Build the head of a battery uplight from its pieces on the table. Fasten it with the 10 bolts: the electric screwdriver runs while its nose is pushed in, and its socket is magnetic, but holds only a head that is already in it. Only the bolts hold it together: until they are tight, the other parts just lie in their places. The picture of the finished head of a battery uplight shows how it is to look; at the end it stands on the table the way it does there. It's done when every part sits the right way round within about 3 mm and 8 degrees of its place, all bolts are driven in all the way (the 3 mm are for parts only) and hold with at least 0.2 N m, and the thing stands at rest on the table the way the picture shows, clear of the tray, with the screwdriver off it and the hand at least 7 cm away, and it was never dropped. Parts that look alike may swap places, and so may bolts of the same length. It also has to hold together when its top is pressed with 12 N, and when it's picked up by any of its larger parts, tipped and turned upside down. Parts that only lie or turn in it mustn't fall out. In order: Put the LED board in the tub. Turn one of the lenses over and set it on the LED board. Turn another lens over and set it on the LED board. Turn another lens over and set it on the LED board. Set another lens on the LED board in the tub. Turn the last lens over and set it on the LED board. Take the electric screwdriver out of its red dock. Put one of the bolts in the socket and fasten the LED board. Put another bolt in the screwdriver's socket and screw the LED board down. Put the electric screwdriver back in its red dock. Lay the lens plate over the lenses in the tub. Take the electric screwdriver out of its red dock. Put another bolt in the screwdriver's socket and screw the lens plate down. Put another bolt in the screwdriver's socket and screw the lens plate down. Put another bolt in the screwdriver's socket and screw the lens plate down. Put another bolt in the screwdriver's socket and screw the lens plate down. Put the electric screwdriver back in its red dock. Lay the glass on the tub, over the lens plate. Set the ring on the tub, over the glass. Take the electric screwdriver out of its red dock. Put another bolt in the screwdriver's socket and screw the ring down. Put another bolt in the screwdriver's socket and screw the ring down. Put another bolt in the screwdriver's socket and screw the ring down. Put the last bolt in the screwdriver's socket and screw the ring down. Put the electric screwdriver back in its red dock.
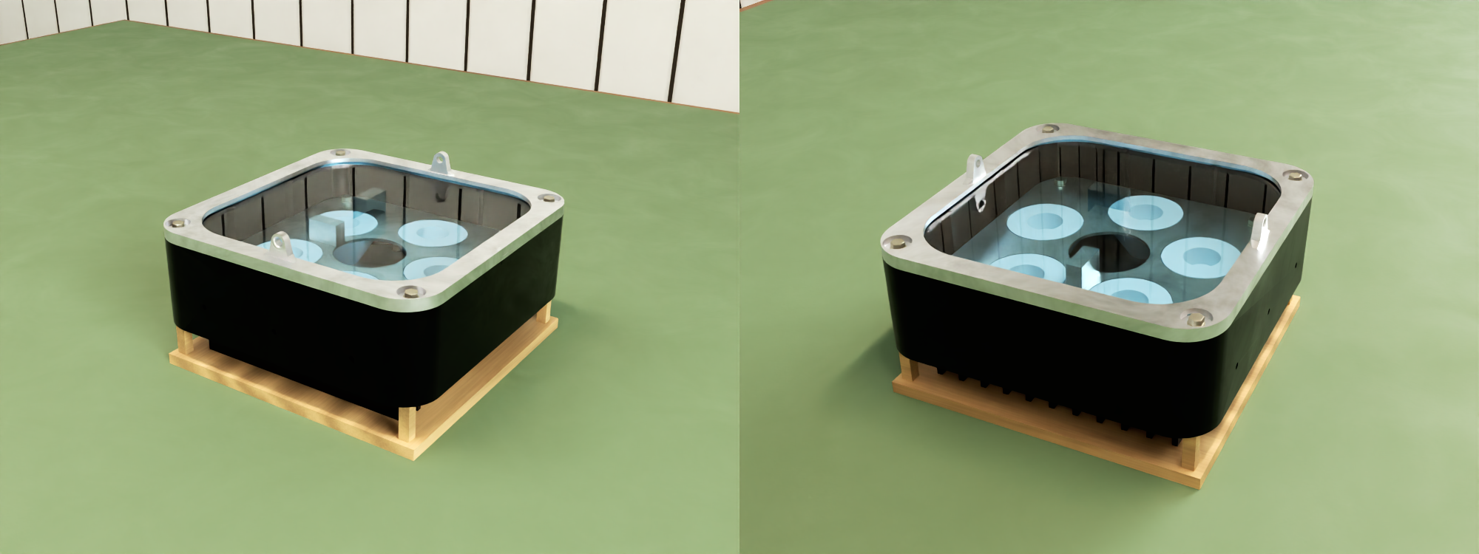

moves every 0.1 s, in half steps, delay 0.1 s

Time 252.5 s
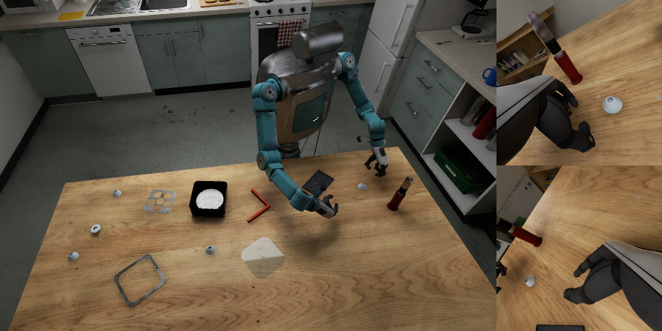C548 R586763431555534576549561437017t516525625i516569627m507544570e518742474 L642772475480597489451500587025t516481608i516425607m506456572e654749570

R528512528542514490500t499500500i499499500 L467520467497494505500
R526510529541516494500t500496500i500503500 L482510483
R523510531540518496500i500508500 L491504494
R523508531540520498500t500497500i500503500e501528535 L499500498498500500500
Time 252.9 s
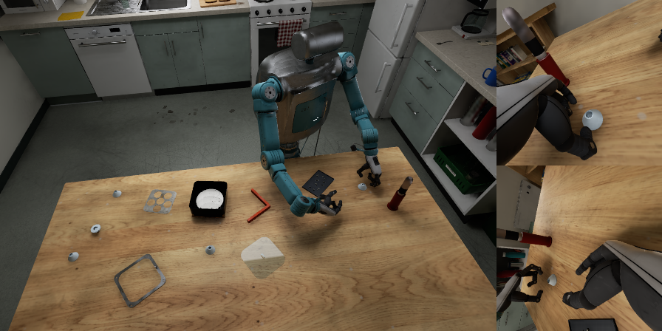C548 R592765437565504576549574454027t515518625i515575626m506544574e522746478 L634777467476596486447500585031t515485608i516421608m506456574e647751564

R525510531539522502500i500501500e487526534 L500500500
R525510531536522503500t500496500i500503500
R523510531532522504500e478524536
R520506526526518505500
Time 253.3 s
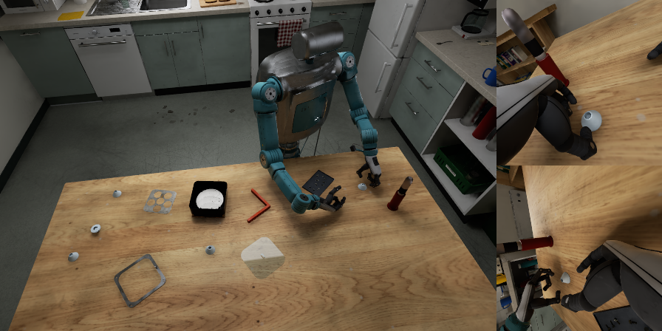C548 R598766443576484563543585470034t515514625i515580626m506544574e521751486 L634777466477596485447500585031t515485608i516421608m506456574e646751564

R512504518517514504500
R508502508510508502500
R503502503
R500500500
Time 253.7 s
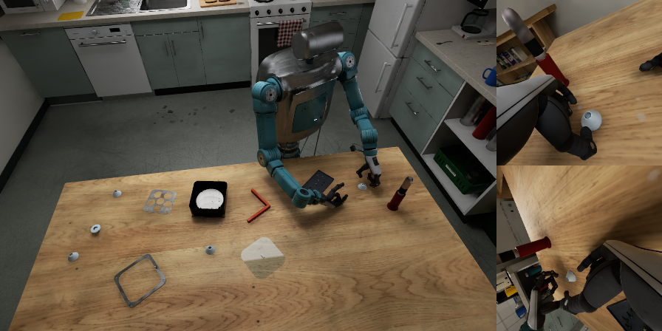C548 R602766446583478552538590479038t515510625i515583626m506544574e518755492 L634777467477596485447500585031t515485608i516421608m506456574e646751564

R500500500500500500500
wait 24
L500506498
L499512496
L497522495
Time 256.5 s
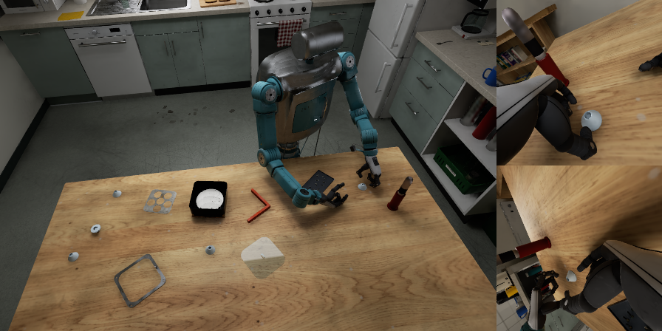C548 R602766446583477552538590479038t515510625i515583626m506544574e518755492 L634778466477596485447500585031t515485608i516421608m506456574e646751564

L496530493
L496532493
L497526495
L497518497e506500501
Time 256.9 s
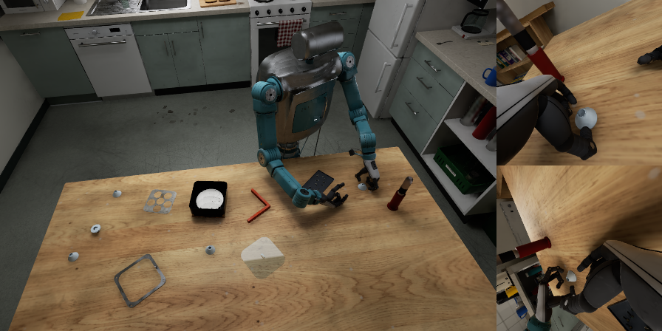C548 R602766446583477552538590479038t515510625i515583626m506544574e518755492 L633783465477596485447500585031t515485608i516421608m506456574e645752564

L498512500
L500506500
hold
hold
